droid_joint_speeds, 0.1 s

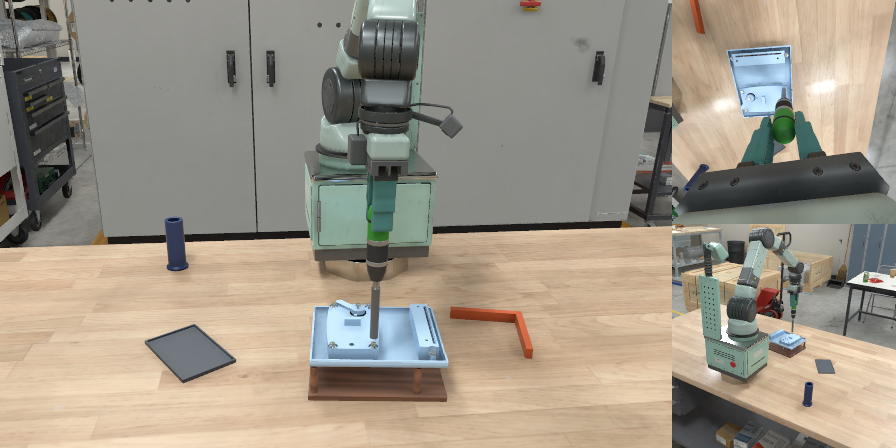R joints -12 29 -21 102 11 52 76, 473 -64 285, -1 -2 -100, 100 0 -1, 31. Camera 1257 -218 573, -93 11 -35, 11 99 1

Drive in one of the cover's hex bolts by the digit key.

[0.01, 0.04, 0.01, 0.02, 0.02, -0.05, -0.01, 1.00]
